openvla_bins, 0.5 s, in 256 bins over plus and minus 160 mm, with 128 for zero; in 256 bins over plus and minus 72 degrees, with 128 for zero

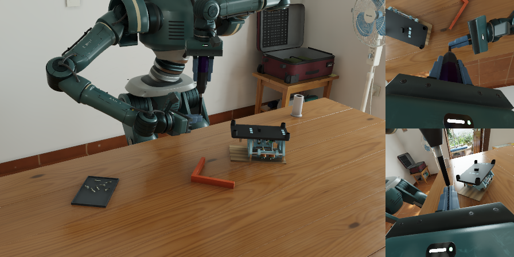R 15 -34 1436, 74 -10 67, 66 33 -68, 2. L 29 -161 1387, -5 91 40, -99 1 -13, 32. Base. Camera 688, 4 -91 -40

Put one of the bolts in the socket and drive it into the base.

128 128 128 128 128 128 0 128 128 128 130 93 113 0 128 128 128
